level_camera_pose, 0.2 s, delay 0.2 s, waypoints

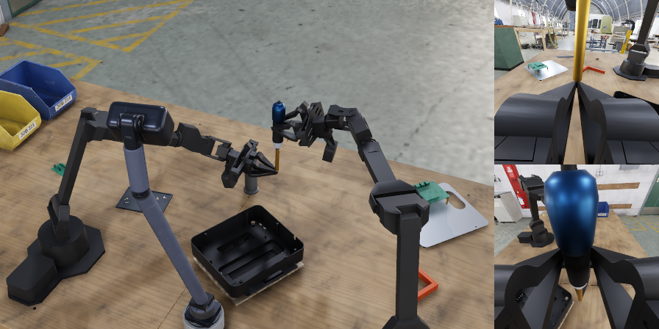R 64 938 1316, -89 31 32, 34 -1 94, 29. L 54 1096 1322, 91 18 -37, -38 1 -92, 2. Camera 1282, -1 63 78, 100 2 0
R516734579411531532534499594029 L513774580591518463462501408002

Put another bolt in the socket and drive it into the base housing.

R516734579411531532534499594025 L514773581591518463462500408000
